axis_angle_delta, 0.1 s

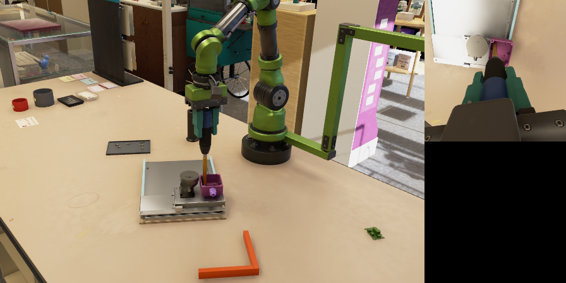R 348 82 216, -1 -1 -100, -97 26 0, 32. Camera 991 820 658, -60 -67 -44, -75 66 2

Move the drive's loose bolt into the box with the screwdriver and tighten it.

position: 0.0 0.0 -0.1; gripper: 0.0
